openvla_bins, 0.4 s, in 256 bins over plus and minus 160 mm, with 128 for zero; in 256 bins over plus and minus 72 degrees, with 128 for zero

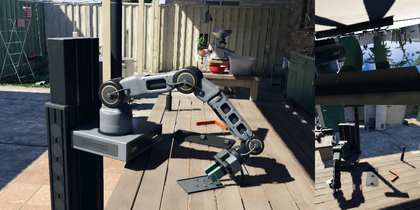R 196 254 1180, -83 56 -9, 27 24 -93, 24. Base. Camera 571, 3 -97 -25

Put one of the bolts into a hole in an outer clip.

130 139 130 128 127 128 40 128 128 128
